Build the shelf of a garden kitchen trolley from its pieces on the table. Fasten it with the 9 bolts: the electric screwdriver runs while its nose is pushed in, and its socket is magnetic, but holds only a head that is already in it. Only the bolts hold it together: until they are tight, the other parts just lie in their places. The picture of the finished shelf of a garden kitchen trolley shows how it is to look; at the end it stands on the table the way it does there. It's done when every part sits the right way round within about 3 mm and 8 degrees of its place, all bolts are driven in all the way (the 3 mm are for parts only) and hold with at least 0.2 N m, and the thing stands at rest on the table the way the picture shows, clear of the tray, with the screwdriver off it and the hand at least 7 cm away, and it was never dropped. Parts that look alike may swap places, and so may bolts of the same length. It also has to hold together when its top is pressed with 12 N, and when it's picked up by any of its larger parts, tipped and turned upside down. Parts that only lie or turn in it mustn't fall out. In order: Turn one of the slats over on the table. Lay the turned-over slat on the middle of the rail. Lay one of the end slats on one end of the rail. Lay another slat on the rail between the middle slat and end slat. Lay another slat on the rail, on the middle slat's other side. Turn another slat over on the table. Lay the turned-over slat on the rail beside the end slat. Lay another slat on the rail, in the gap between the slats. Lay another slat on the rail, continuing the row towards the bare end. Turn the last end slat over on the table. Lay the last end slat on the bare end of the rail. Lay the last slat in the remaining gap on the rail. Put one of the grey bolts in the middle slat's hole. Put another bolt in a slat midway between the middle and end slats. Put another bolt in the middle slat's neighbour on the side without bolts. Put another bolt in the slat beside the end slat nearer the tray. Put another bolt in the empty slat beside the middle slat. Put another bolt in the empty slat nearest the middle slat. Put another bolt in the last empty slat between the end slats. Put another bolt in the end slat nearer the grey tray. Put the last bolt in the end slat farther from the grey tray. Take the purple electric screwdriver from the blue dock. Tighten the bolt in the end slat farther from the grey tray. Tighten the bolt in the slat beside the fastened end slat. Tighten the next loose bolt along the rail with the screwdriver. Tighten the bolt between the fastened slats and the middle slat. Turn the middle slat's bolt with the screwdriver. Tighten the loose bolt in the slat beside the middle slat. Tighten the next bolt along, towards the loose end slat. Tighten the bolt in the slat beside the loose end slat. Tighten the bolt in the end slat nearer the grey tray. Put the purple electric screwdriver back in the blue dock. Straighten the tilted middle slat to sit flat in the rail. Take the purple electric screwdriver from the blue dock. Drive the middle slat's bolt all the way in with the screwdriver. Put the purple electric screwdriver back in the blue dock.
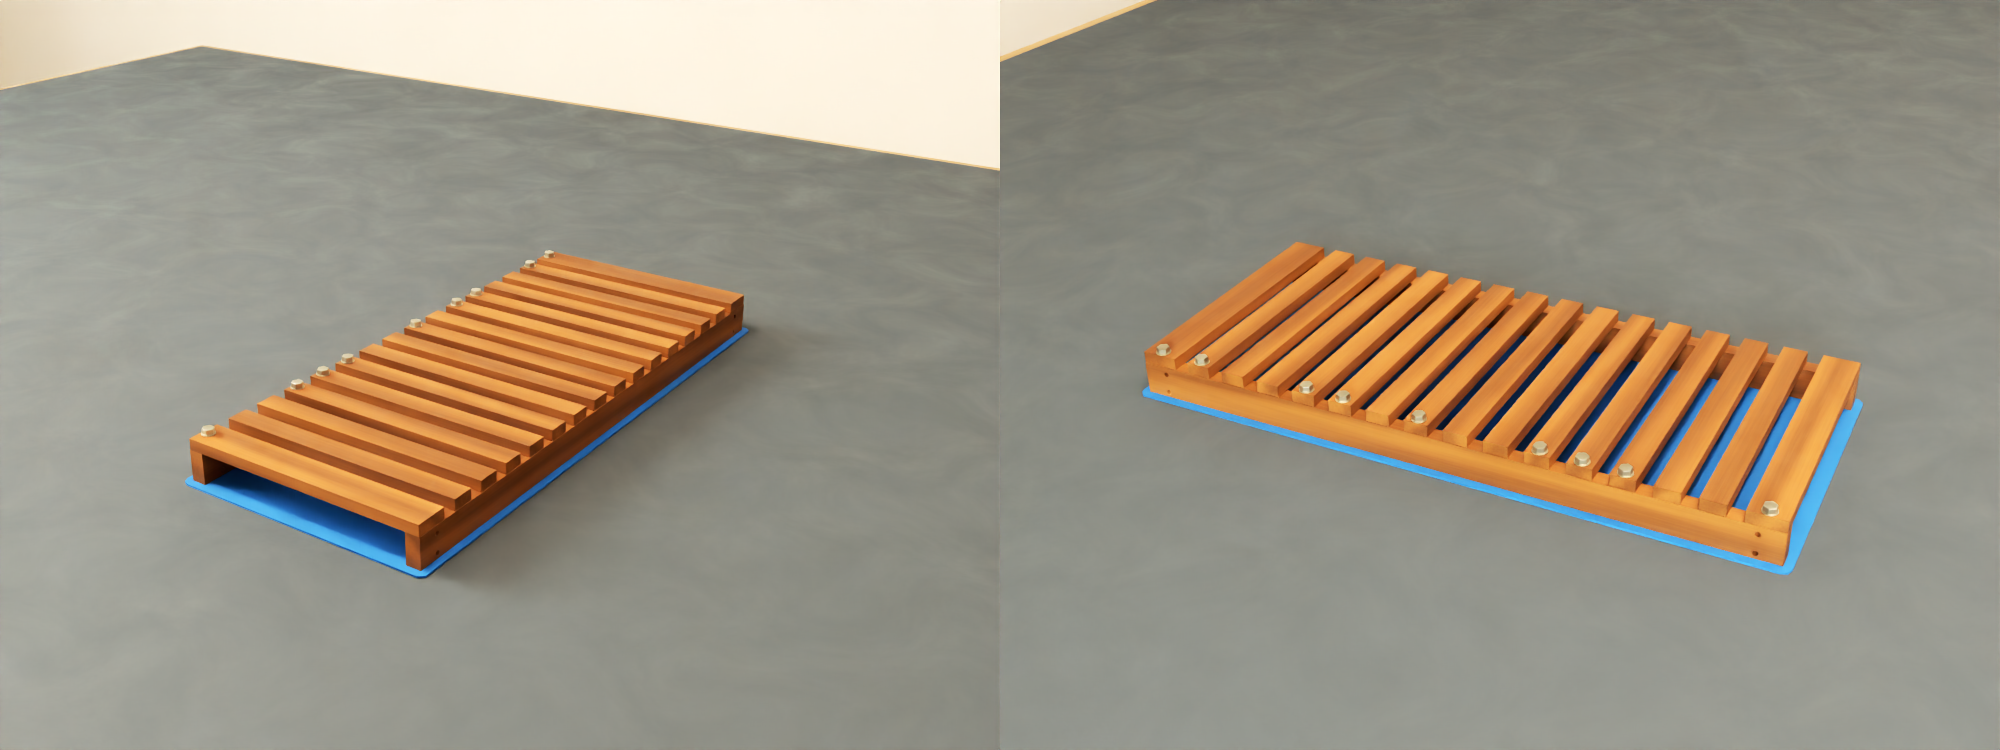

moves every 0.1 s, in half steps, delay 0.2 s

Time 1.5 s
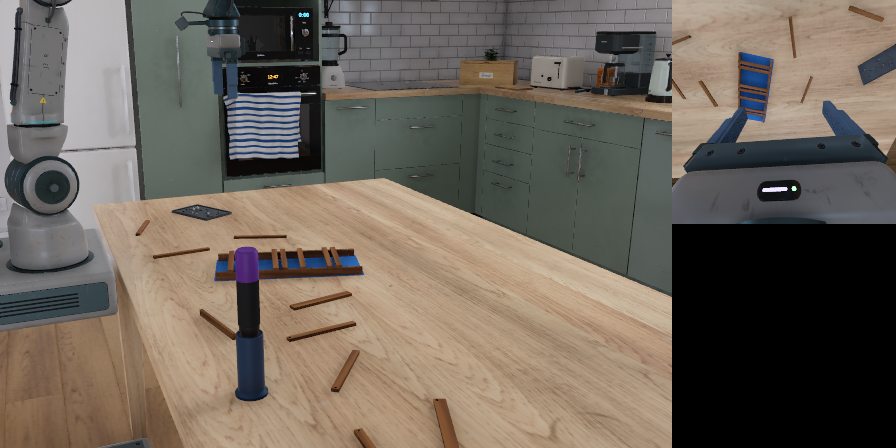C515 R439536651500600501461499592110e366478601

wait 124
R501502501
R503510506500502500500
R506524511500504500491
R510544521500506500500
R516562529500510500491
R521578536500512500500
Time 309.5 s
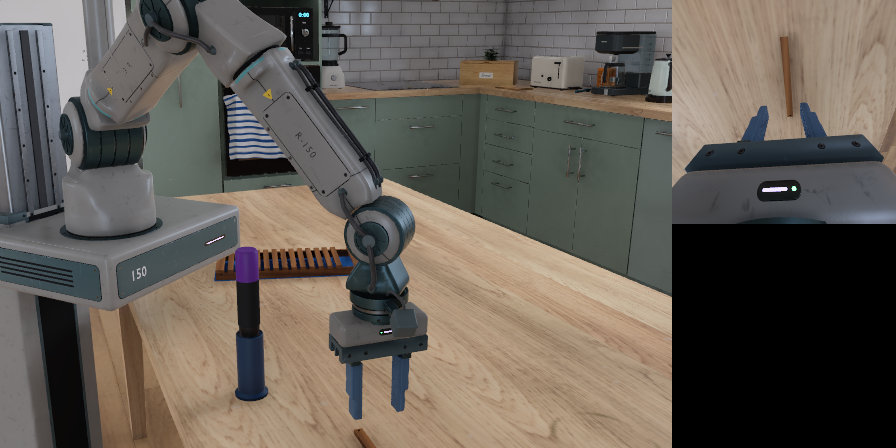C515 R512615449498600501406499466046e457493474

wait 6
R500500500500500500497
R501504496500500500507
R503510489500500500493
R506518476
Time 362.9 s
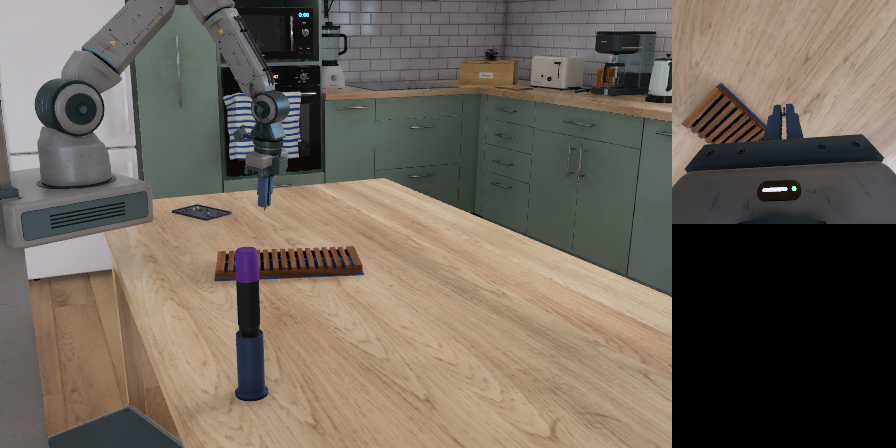C515 R460602660495600507558497581006e413474674

R538508448487560490500
R541510448487560490500
R541512448488560492500
R537514450489556495500
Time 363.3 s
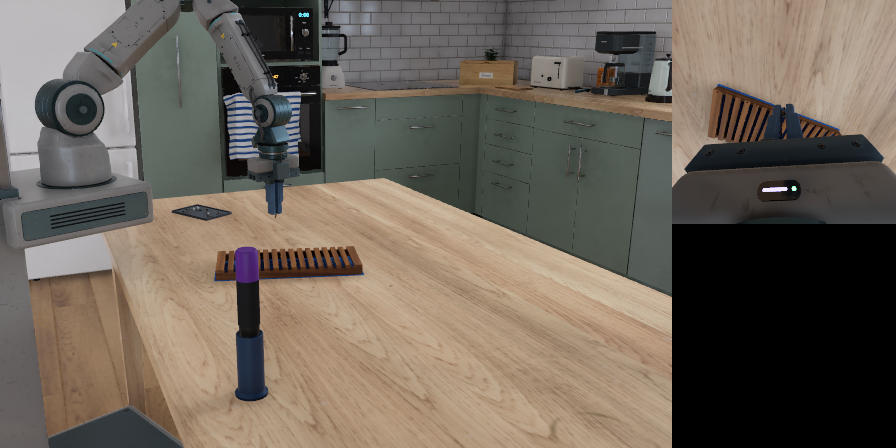C515 R468604649503600498588498547006e416478677

R530516460490546496500
R522516471491534497500
R512514484494520497500
R505510491496510499500
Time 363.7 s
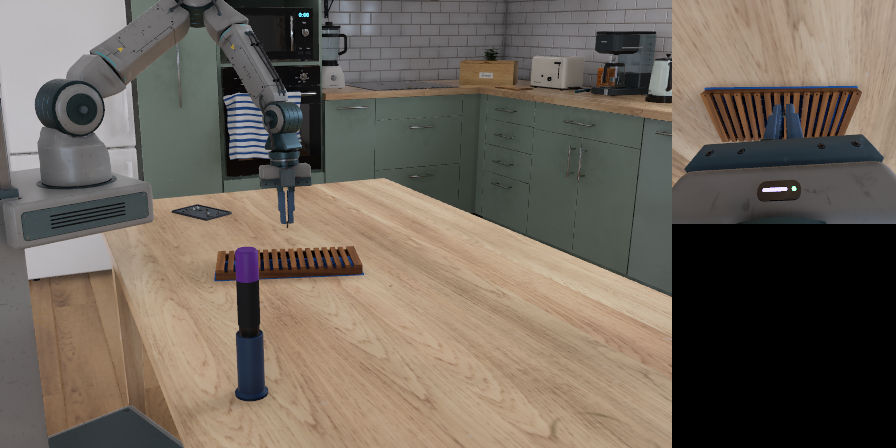C515 R474607640504599490599497515006e421487682

Re502512510
R500502500
hold
hold
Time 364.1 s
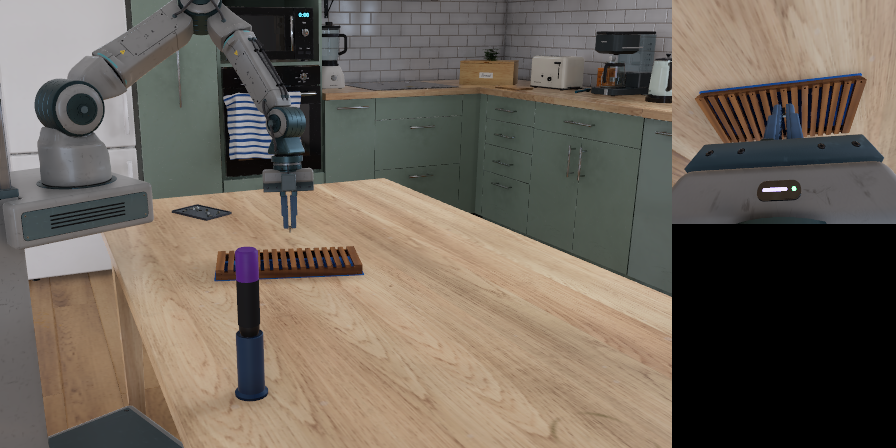C515 R475609639504599488599497510006e421490683

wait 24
R500502500
R501506501
R501514501501500501500
R503522503501498501500
R503524503
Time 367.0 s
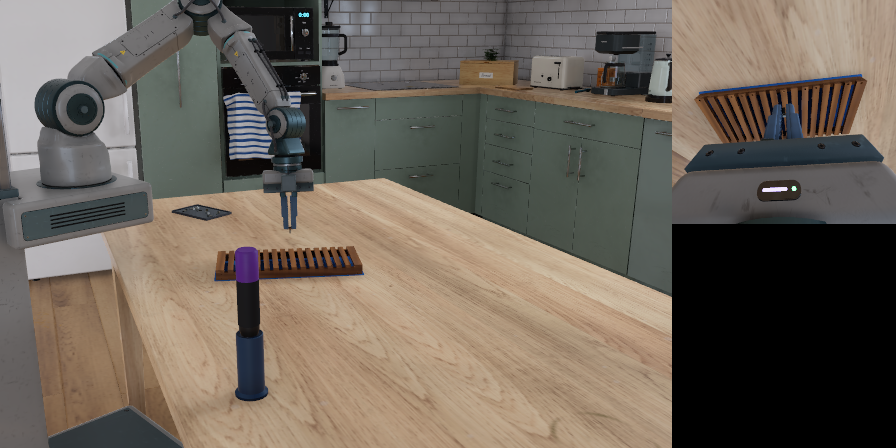C515 R475610639504599488599497510006e422490683

R501520501
R499514501
hold
hold
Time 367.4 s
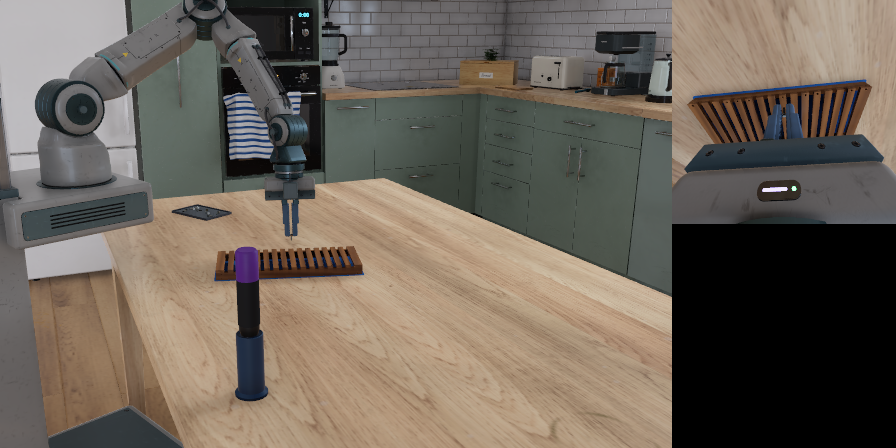C515 R475614639504599488599498511006e424493683

hold
R500500500
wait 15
R500506503
R497512506
R499516507
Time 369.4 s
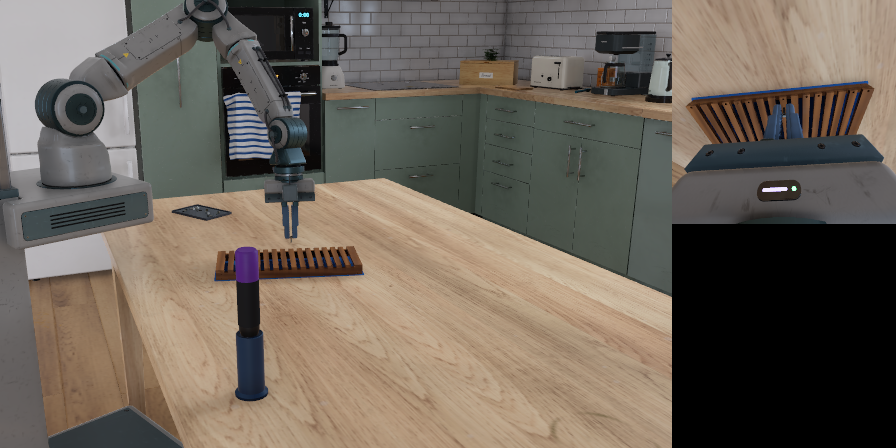C515 R475615640504599488599498511006e425493683

R499516507
R499514504
R499510501
R499506501
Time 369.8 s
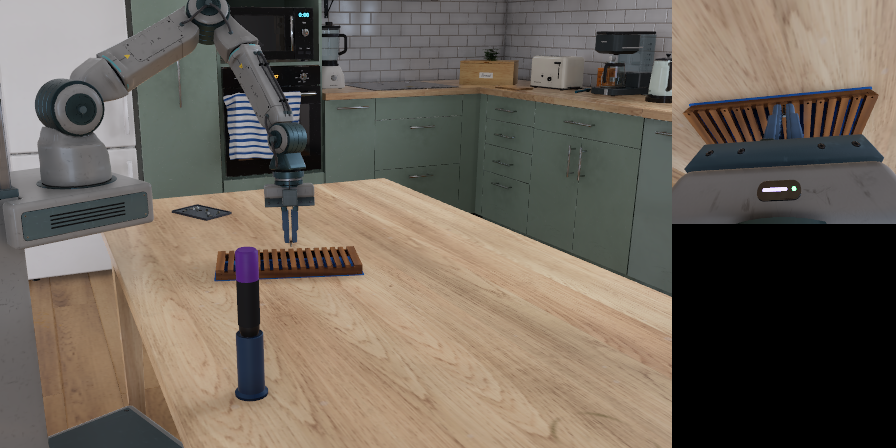C515 R475619641504599488599498511006e426495683

hold
R500502500
R501502499
R501502499493500499500
R501502499484500499500
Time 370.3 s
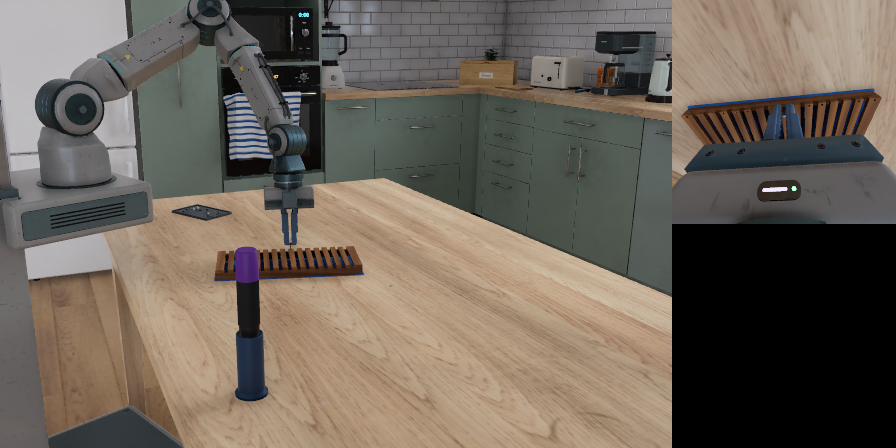C515 R475619641504599488599498511006e426496683

R500502500474500498500
R499502501467500497500
R499502501463500495500
R499502501467500494500
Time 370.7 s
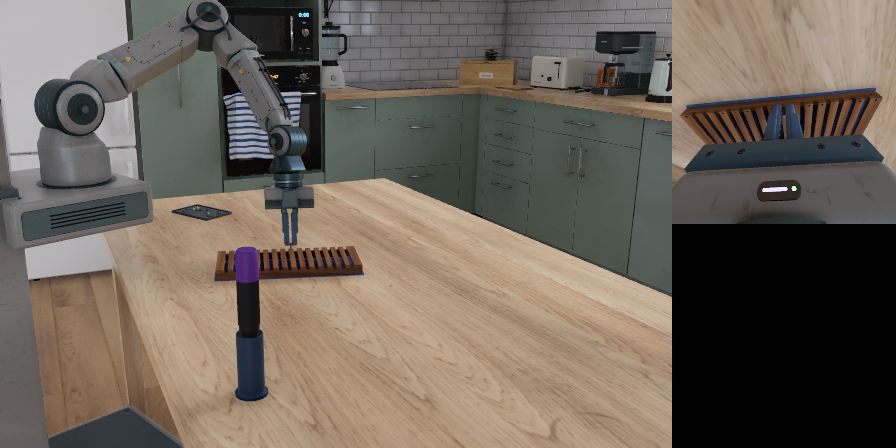C515 R475620641505597475599498511006e420503696

R501502501480498495500
R500502500
R500502500
hold
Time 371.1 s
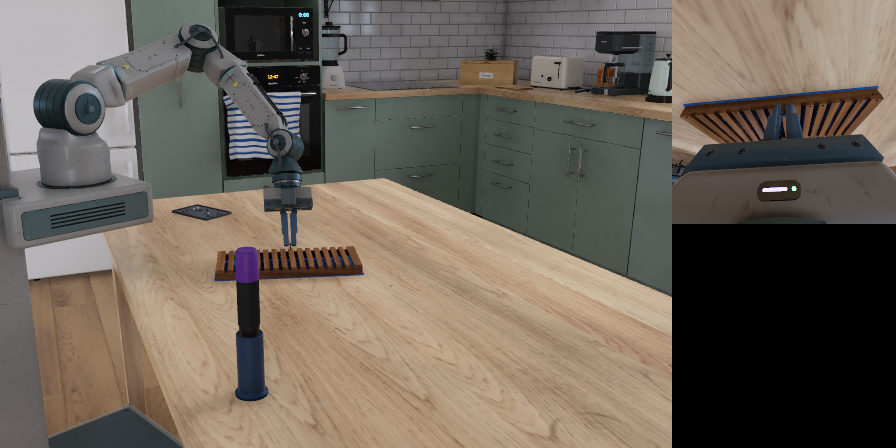C515 R475620642508590457599497513006e413513706

hold
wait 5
R499504501
R499506501
R499506499
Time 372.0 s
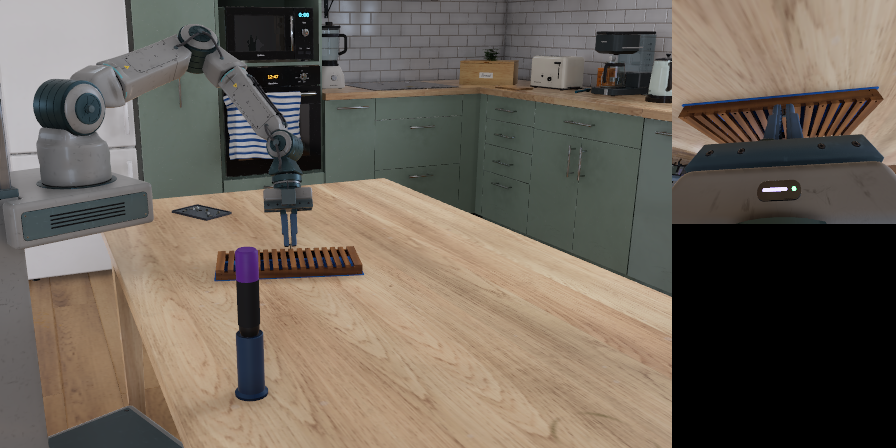C515 R475621642508590457599497513006e413513706

R501506499
R503504500
R504504501
R500504503
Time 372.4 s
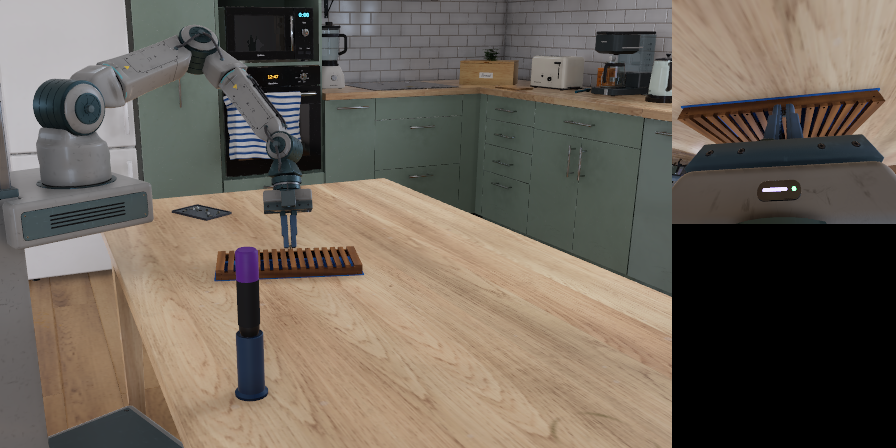C515 R475621642508590457599497513006e414514706

R499502501500500500500
R500504503
R503504503
R501504501
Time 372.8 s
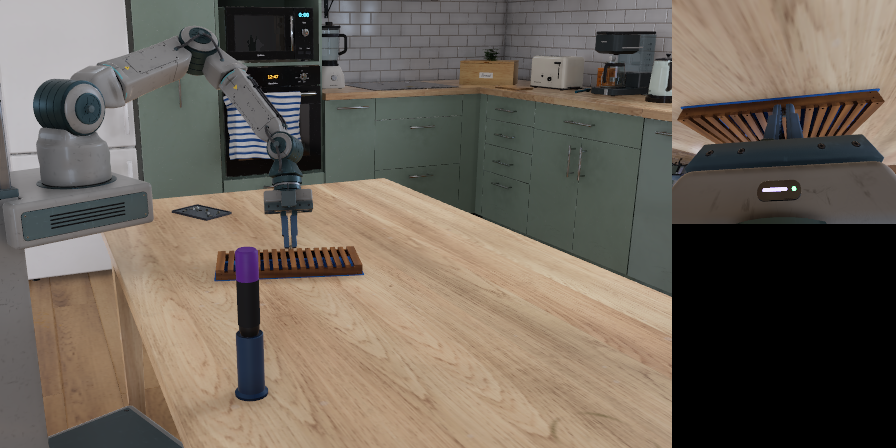C515 R475621642508590457599497512006e413514706

R499504501
R497504500
R496504499
hold
